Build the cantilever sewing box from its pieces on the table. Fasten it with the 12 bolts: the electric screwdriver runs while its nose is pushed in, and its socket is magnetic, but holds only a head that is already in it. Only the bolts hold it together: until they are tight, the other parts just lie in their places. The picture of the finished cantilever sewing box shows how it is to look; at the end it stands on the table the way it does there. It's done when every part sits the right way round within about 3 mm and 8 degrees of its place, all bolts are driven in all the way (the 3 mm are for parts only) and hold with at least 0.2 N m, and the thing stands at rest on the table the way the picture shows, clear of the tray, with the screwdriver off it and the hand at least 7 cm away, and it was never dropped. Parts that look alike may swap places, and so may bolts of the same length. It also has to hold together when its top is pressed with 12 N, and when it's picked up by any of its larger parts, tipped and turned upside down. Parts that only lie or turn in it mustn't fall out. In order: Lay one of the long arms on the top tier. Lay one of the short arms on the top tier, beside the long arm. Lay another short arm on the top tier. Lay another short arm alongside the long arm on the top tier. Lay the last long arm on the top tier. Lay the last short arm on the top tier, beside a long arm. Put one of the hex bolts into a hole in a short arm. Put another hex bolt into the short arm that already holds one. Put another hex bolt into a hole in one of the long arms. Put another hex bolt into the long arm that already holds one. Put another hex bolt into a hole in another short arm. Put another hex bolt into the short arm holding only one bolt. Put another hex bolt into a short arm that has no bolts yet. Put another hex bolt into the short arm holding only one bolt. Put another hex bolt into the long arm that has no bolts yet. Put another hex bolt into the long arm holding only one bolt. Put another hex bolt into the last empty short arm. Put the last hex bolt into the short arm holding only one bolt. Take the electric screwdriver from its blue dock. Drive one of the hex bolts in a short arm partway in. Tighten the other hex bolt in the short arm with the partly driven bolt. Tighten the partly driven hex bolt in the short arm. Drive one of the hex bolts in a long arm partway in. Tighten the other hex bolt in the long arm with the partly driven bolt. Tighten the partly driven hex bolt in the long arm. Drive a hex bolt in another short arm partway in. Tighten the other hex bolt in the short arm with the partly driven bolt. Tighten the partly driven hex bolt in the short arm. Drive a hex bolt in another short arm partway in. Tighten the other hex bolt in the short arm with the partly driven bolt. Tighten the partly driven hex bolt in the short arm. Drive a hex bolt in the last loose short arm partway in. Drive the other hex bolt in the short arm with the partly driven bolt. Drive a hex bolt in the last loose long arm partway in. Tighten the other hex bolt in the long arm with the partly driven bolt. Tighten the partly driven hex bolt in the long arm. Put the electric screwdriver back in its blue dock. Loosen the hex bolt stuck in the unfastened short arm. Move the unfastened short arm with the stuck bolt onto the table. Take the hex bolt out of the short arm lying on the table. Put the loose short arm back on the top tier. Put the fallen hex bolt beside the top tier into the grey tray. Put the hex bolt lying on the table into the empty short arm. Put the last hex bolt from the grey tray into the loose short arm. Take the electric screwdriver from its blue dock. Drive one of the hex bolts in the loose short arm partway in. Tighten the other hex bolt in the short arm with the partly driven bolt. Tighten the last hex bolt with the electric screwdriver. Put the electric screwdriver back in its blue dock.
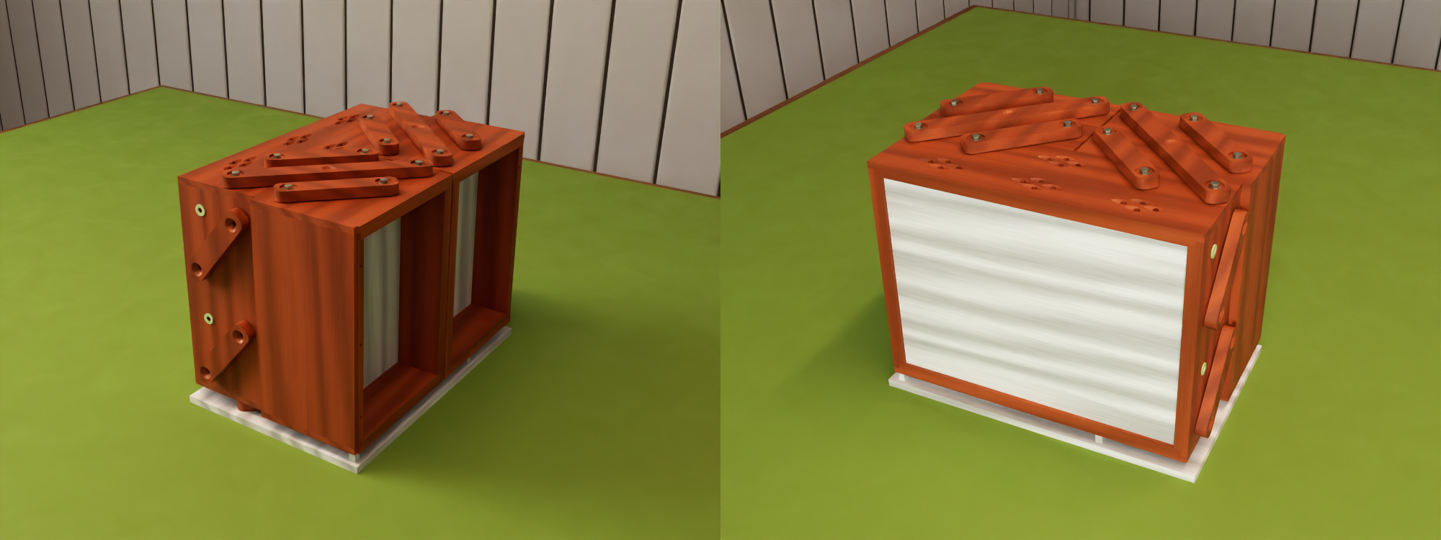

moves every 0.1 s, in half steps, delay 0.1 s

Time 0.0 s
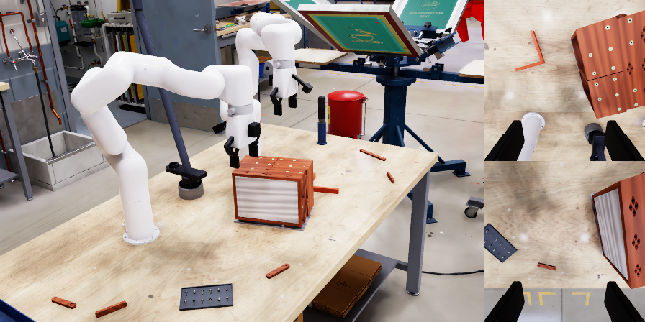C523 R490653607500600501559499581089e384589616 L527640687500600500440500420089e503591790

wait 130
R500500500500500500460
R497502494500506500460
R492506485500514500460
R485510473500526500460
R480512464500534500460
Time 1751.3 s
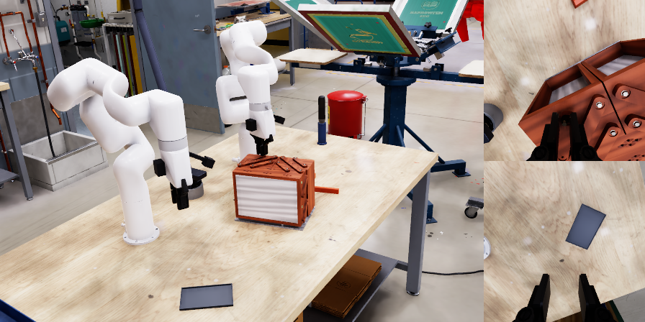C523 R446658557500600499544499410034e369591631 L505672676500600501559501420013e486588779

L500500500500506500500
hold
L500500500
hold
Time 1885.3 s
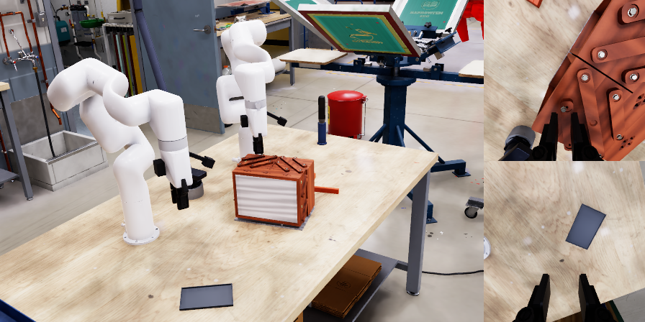C523 R446658557500600499544499410034e369591631 L501670676500600500516500401015e487588781

L465500491
L467500491
L469500493
L471500493
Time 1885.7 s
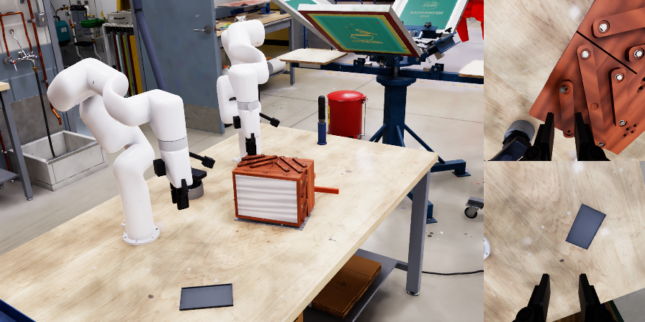C523 R446658557500600499544499410034e369591631 L494670674500600501516501401024e487588779

L477498494
hold
hold
L500500500
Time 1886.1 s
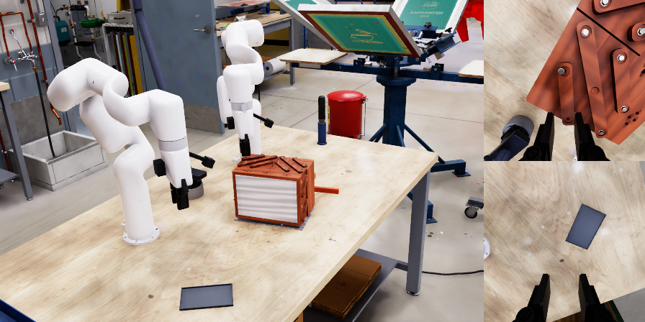C523 R446658557500600499544499410034e369591631 L489670673500600501516501401024e487588778

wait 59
L502502500500498500500
L502506498500496500500
L502508498500494500500
L502510496500494500500
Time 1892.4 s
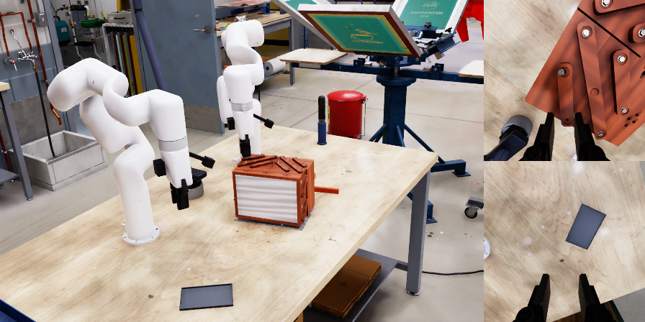C523 R446658557500600499544499410034e369591631 L490671673500600501518501402024e487588778

L502510496500494500500
L502512498500494500500
L502510498
L502510498
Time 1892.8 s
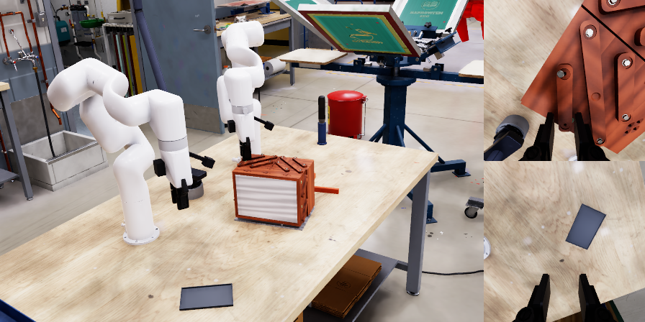C523 R446658557500600499544499410034e369591631 L490673672500600501522501403024e487587776

L500508500
L500506500
L500504500
L500504500
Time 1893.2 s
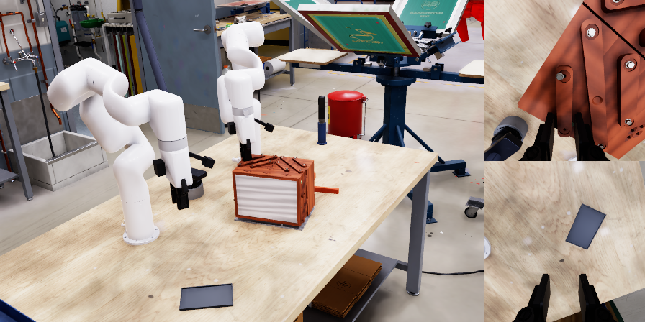C523 R446658557500600499544499410034e369591631 L490674672500600501522501403024e487587776

L500504500
hold
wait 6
L500500500500498500476
hold
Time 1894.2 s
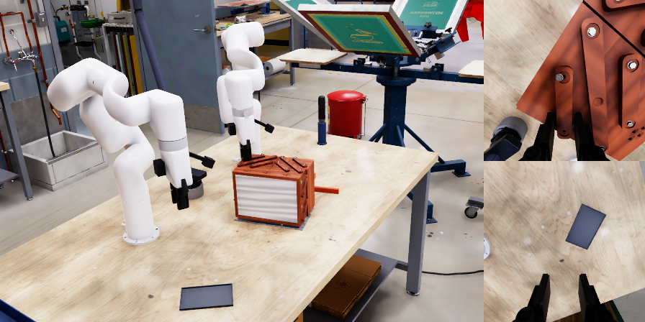C523 R446658557500600499544499410034e369591631 L490675672500600501522501403024e487587776

hold
hold
hold
hold
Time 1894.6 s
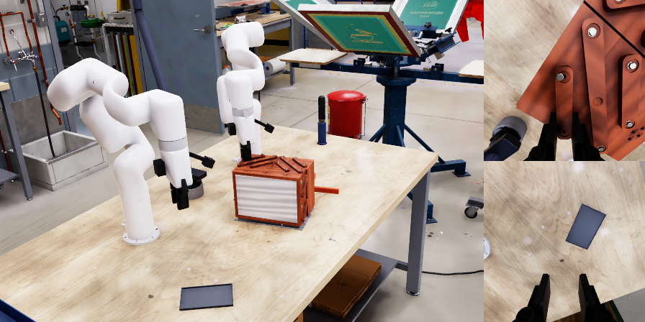C523 R446658557500600499544499410034e369591631 L490675672500600501523500403017e487587776

hold
hold
hold
hold
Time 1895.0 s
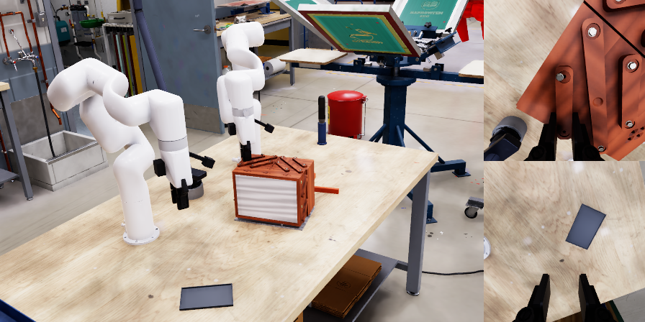C523 R446658557500600499544499410034e369591631 L490675672500600501523500403017e487587776

hold
hold
hold
hold
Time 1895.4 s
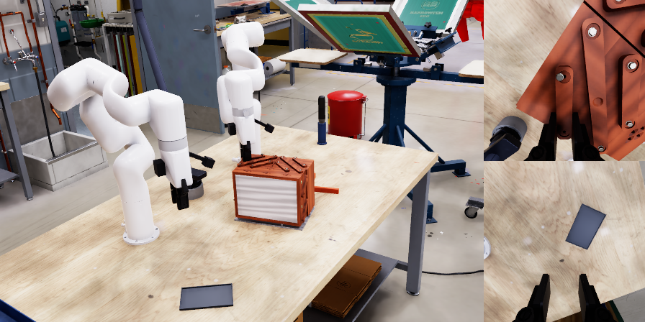C523 R446658557500600499544499410034e369591631 L490675672500600501523500403017e487587776

hold
hold
hold
hold
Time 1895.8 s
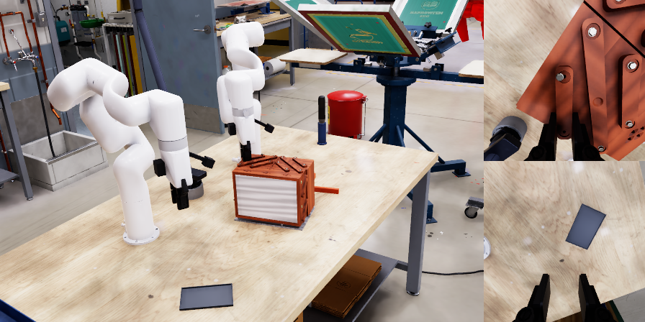C523 R446658557500600499544499410034e369591631 L490675672500600501523501403017e487587776

hold
hold
hold
R505500506500502500466
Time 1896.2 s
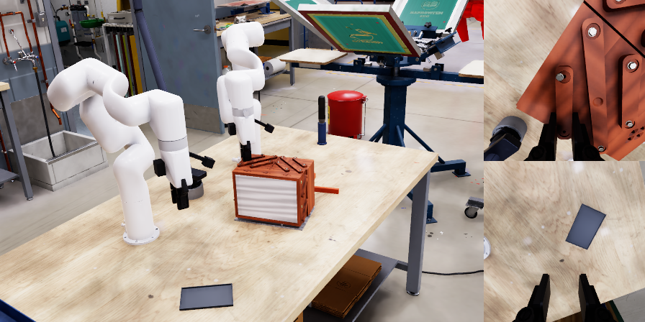C523 R446658557500600499544499410034e369591631 L490675672500600501523500403017e487587776

R512500521498510502500
R524502540497518506500
R536504557497528508500
R543506568497534510500
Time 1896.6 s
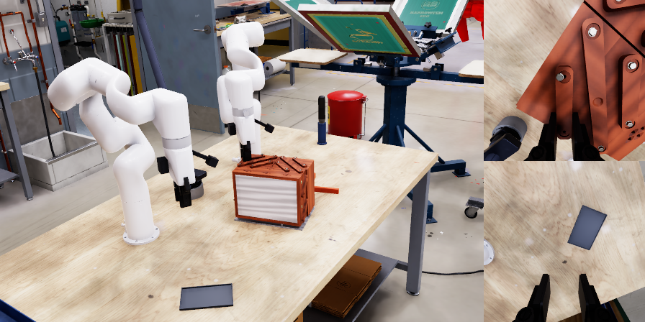C523 R448658561499600498538499408034e369591632 L490675672500600501523501403017e487587776

R543504572497534512500
R545504576499536512500
R545504574501536512500
R547504576501536512500
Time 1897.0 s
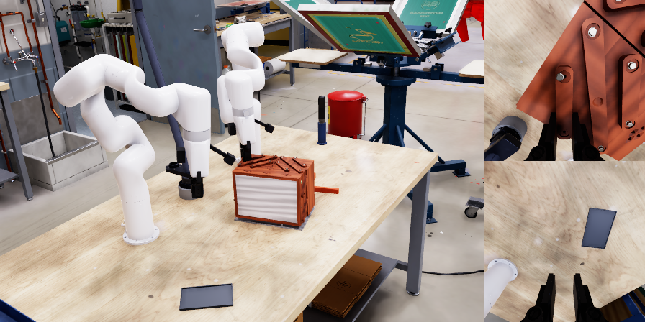C523 R457659575490599497514499401017e373590633 L490675672500600501523501403017e487587776

R547504576501536512500
R547504576501536512500
R545504576503536512500
R545502576503536512500
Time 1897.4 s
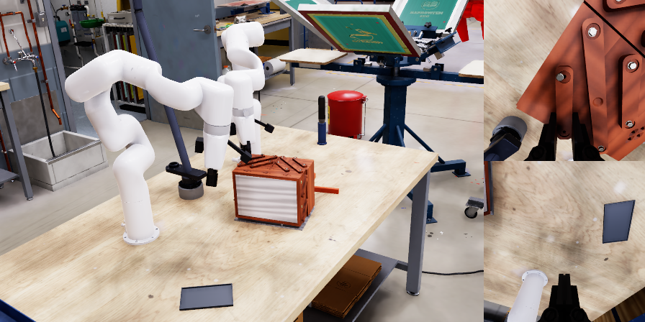C523 R466660590482598501488499401000e381588633 L490675672500600501523501403017e487587776

R543504574503536510500
R546506578505536512500
R545506576505536512500
R545506576507536509500
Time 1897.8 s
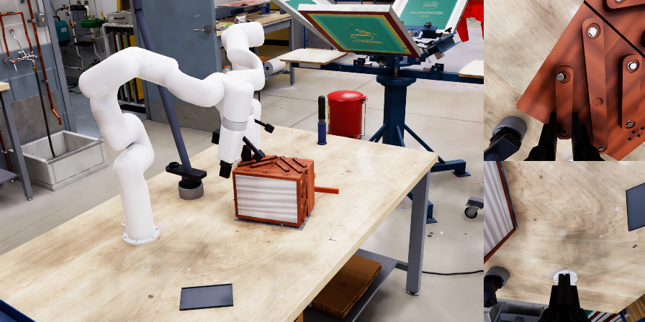C523 R476661606475596509463499407000e391586632 L490675672500600501523501403017e487587776

R546504578507536509500
R546506578507538509500
R546506582509536509500
R546506578509536507500
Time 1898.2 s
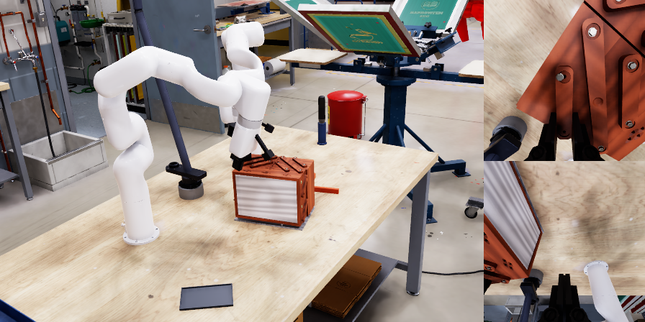C523 R485662623471594519441498419000e400587631 L490675672500600501523501403017e487587776

R546508578509536507500
R546510580511536507500
R544514580511536507500
R544514584511536505500
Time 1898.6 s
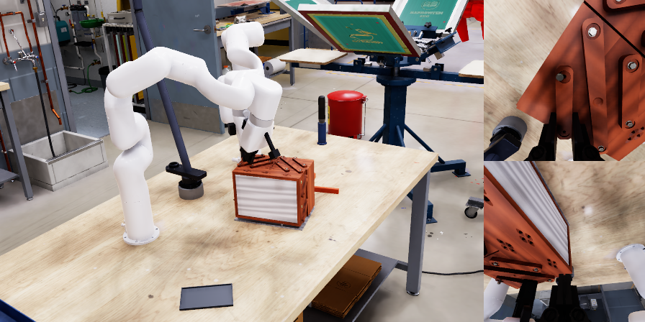C523 R494663639472591532423499437000e408587630 L490675672500600501523501403017e487587776

R538516581510534503500
R529518572508528503500
R513520549506516501500
R500518526
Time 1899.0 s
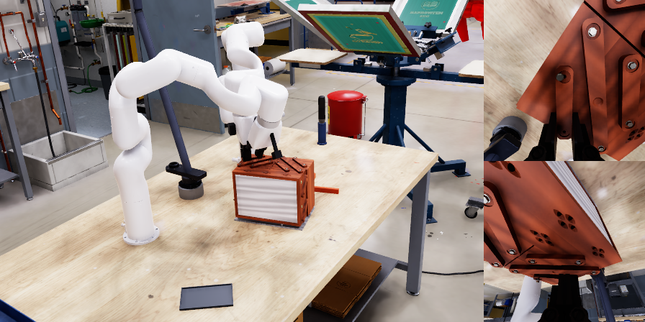C523 R502667656477587543410498456000e412588631 L490675672500600501523500403017e487587776

R497510510
R498502504500502498500
hold
hold
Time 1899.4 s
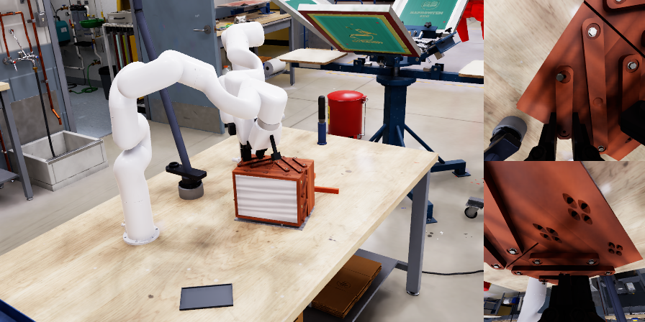C523 R502669660479587545409499459000e412588631 L490675672500600501523501403017e487587776

hold
hold
hold
hold
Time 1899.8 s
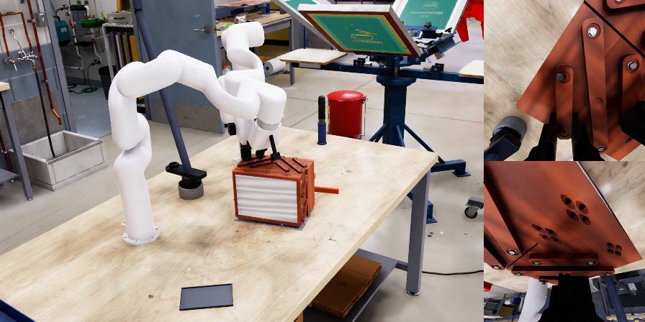C523 R502669659479587545409499460000e411588631 L490675672500600501523501403017e487587776

hold
hold
hold
hold
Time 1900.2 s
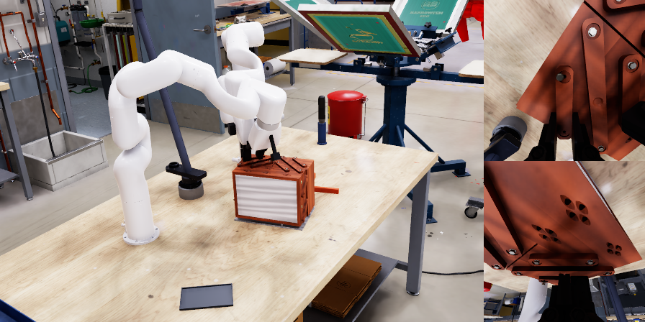C523 R502669659479587545409499460000e411588631 L490675672500600501523500403017e487587776

hold
hold
hold
hold
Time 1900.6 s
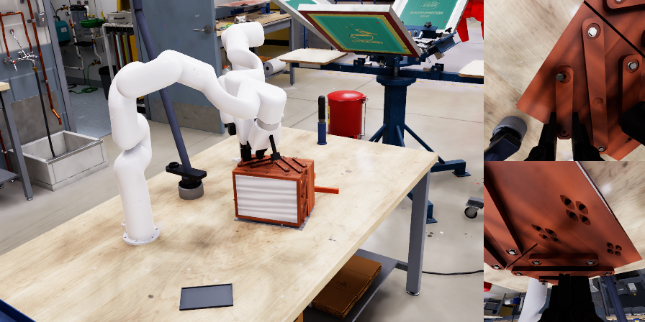C523 R502669659479587545409499460000e411588631 L490675672500600501523500403017e487587776

hold
hold
hold
hold
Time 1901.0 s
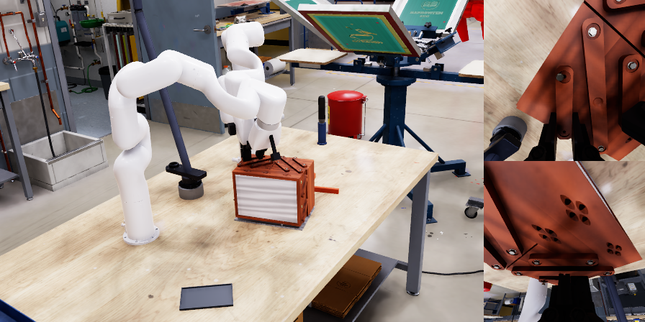C523 R502669659479587545409499460000e411588631 L490675672500600501523500403017e487587776

hold
hold
hold
hold
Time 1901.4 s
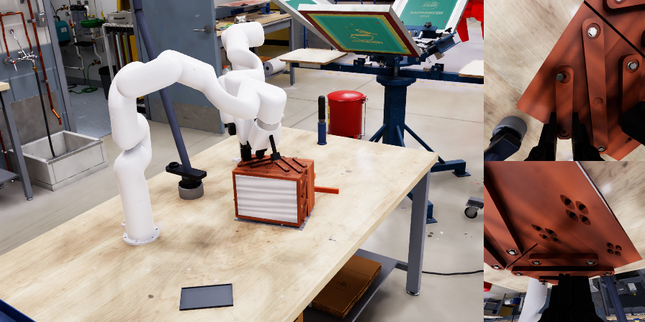C523 R502669659479587545409499460000e411588631 L490675672500600501523501403017e487587776

hold
hold
hold
hold
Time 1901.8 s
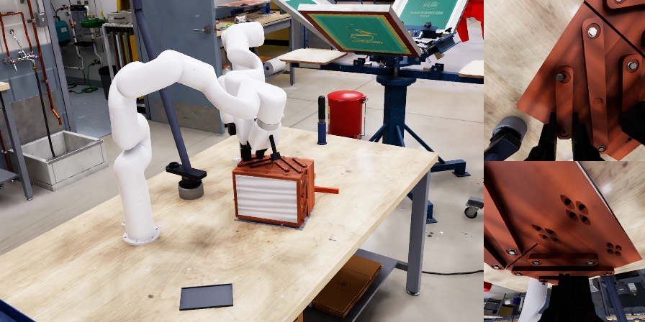C523 R502669659479587545409499460000e411588631 L490675672500600501523501403017e487587776

hold
hold
hold
hold
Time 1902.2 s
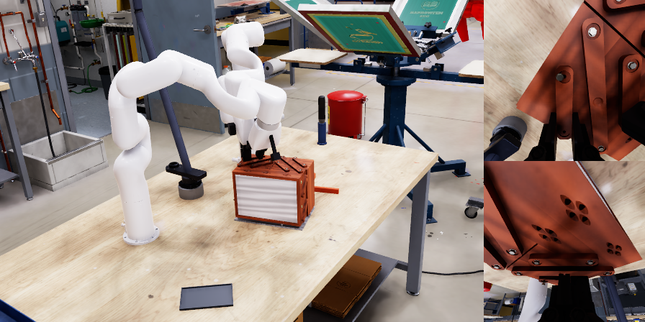C523 R502669659479587545409499460000e411588631 L490675672500600501523501403017e487587776

hold
hold
hold
hold
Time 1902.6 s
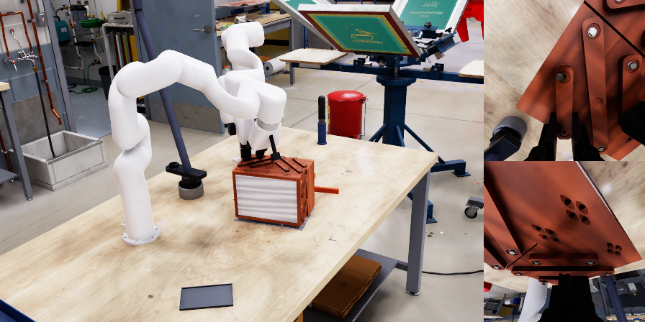C523 R502669659479587545409499460000e411588631 L490675672500600501523501403017e487587776

hold
hold
hold
hold
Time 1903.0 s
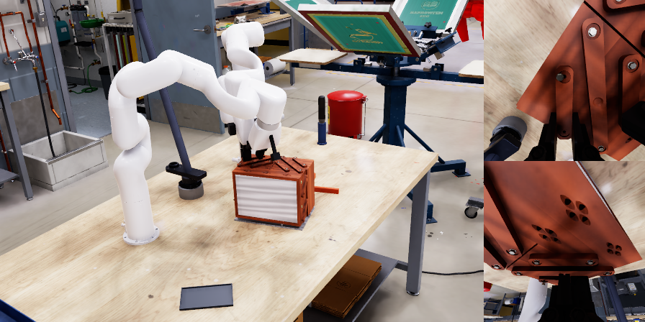C523 R502669659479587545409499460000e411588631 L490675672500600501523501403017e487587776

hold
hold
hold
hold
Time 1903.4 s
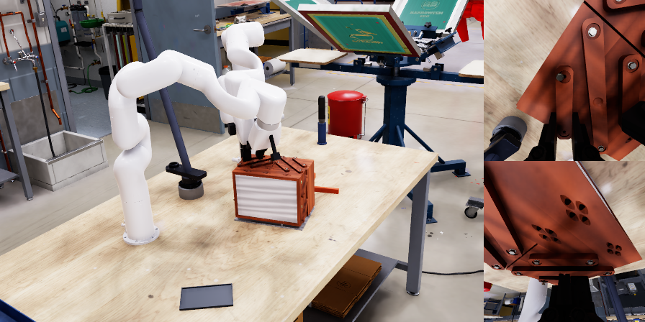C523 R502669659479587545409499460000e411588631 L490675672500600501523501403017e487587776

hold
hold
hold
hold
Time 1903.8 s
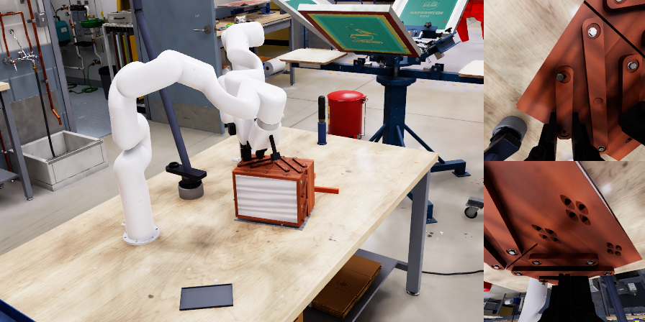C523 R502669659479587545409499460000e411588631 L490675672500600501523501403017e487587776

hold
hold
hold
hold
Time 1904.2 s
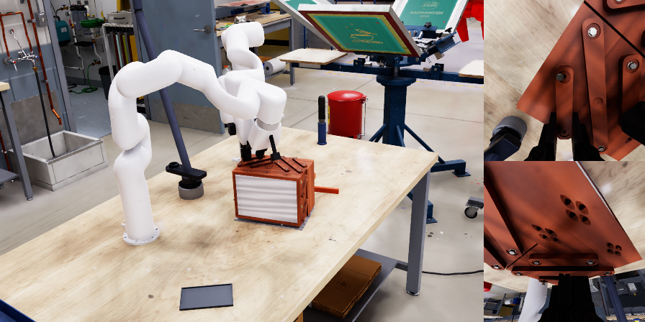C523 R502669659479587545409499460000e411588631 L490675672500600501523500403017e487587776

hold
hold
hold
R500502500
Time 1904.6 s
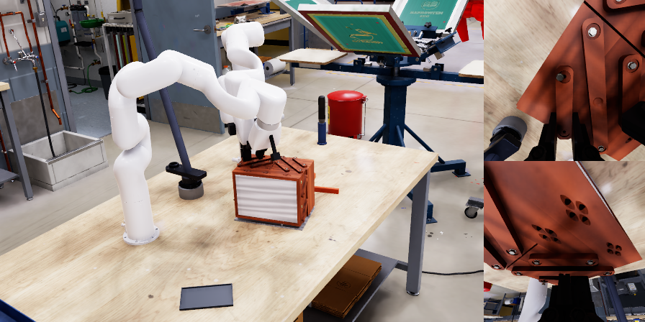C523 R502669659479587545409499460000e411588631 L490675672500600501523501403017e487587776

R502506498
R502512498
R500514498
R500512500
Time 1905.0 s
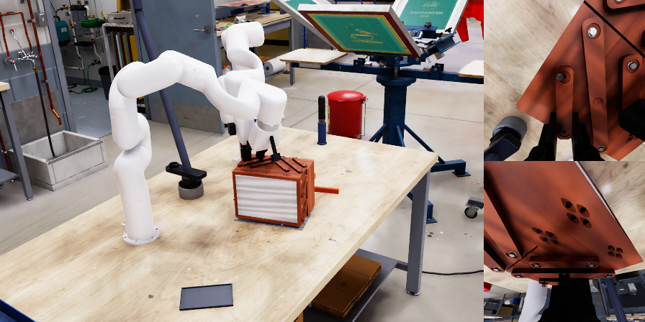C523 R502670659479587545409499459000e412588631 L490675672500600501523501403017e487587776

R500508500
R500506500
R500504500
R500504500
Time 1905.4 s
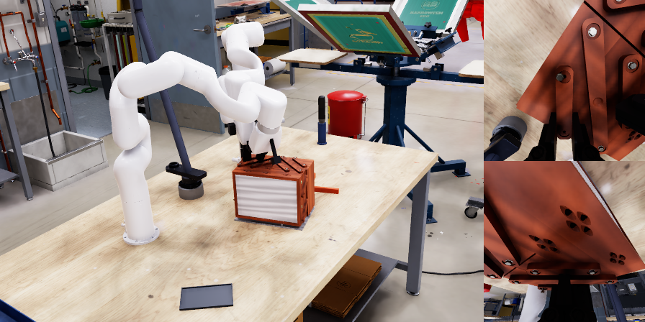C523 R502672659479587545409499460000e412588631 L490675672500600501523501403017e487587776

R500504500
R500500500 L500500500
hold
hold
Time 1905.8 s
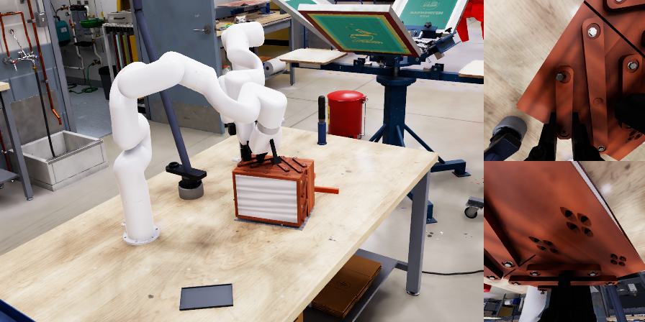C523 R502672659479587545409499460000e412588631 L490675672500600501523501403017e487587776

hold
hold
hold
hold
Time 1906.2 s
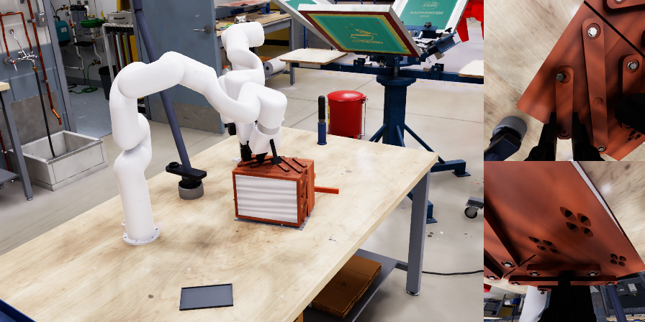C523 R502672659479587545409499460000e412588631 L490675672500600501523501403017e487587776

hold
hold
R500502500
R500506500
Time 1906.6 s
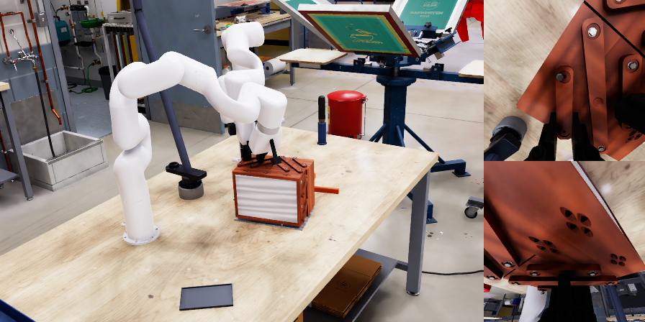C523 R502672659479587545409499460000e412588631 L490675672500600501523501403017e487587776

R500508500
R500510500
hold
hold
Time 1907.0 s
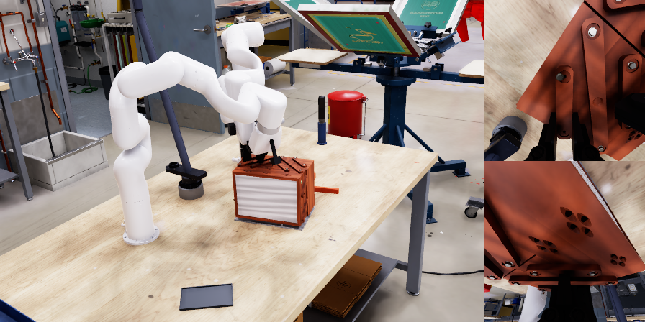C523 R502672659479587545409499459000e412588631 L490675672500600501523501403017e487587776

hold
hold
R500508500
hold
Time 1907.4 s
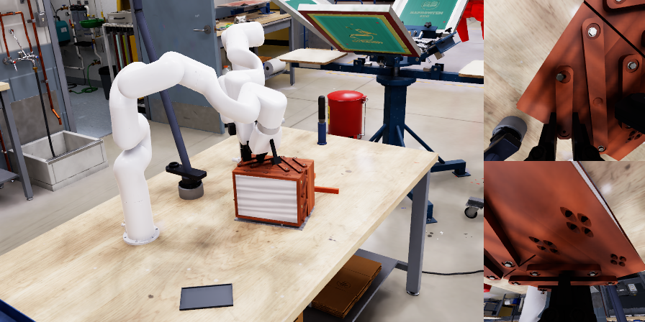C523 R502672659479587545409499459000e412588631 L490675672500600501523501403017e487587776

hold
hold
hold
hold
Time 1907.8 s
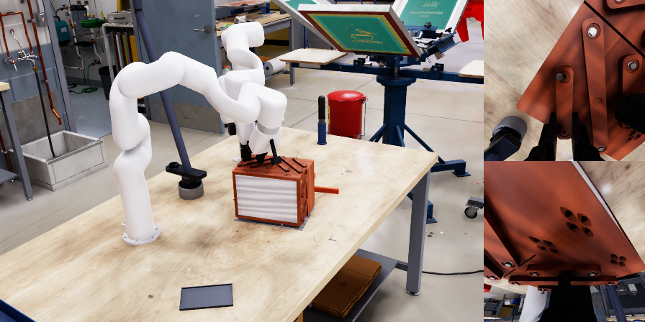C523 R502672659479587545409499459000e412588631 L490675672500600501523501403017e487587776

hold
hold
hold
hold
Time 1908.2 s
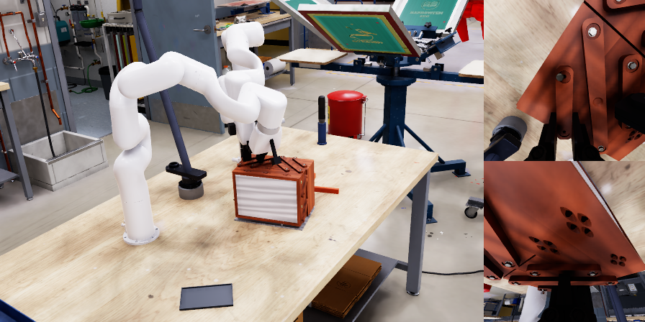C523 R502672659479587545409499459000e412588631 L490675672500600501523501403017e487587776

hold
hold
hold
hold
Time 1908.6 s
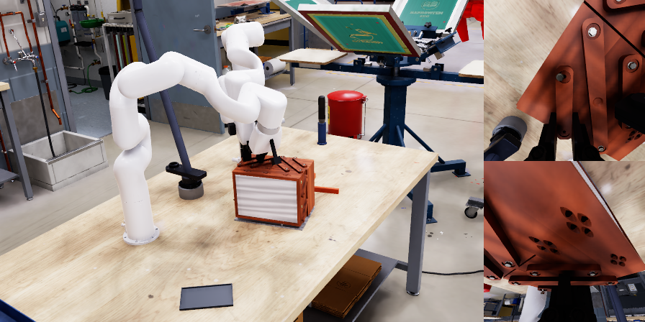C523 R502672659479587545409499459000e412588631 L490675672500600501523501403017e487587776

R500510500
hold
R500514500
hold
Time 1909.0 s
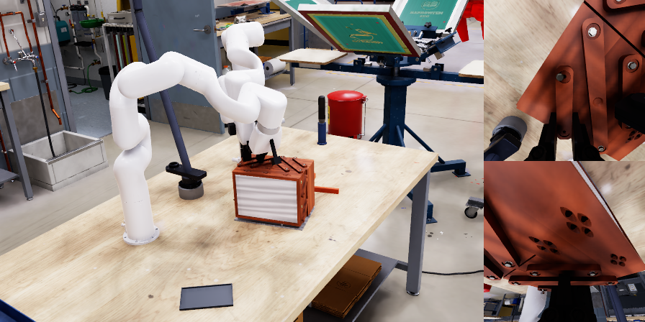C523 R502672659479587545409499459000e412588631 L490675672500600501523501403017e487587776

R500516500
hold
hold
hold
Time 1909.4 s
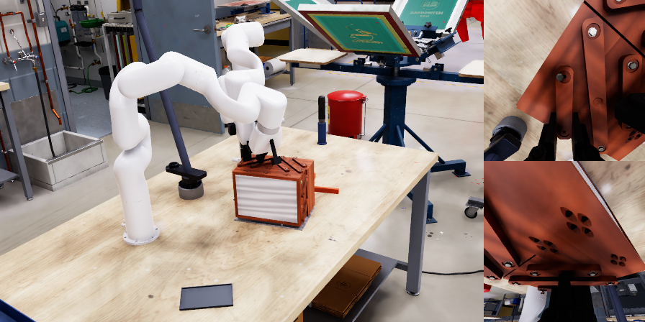C523 R502672659479587545409499459000e412588631 L490675672500600501523501403017e487587776

hold
hold
hold
hold
